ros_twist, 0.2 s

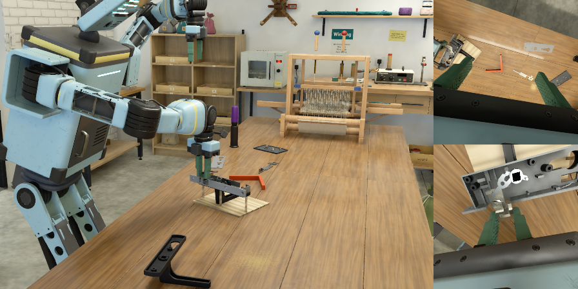R 465 25 121, 0 0 -100, 88 -47 0, 25. L 345 344 494, 0 0 -100, 0 100 0, 110. Base. Camera 894 -1554 637, -23 94 -24, 97 24 1

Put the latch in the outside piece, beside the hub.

right_twist: {linear: {x: -0.003, y: 0.005, z: -0.019}, angular: {x: 0.04, y: -0.01, z: 0.00}}
right_gripper: {position: 0.000}
left_twist: {linear: {x: 0.000, y: 0.000, z: 0.000}, angular: {x: 0.00, y: 0.00, z: 0.00}}
left_gripper: {position: 0.110}
cmd_vel: {linear: {x: 0.000, y: 0.000}, angular: {z: 0.00}}
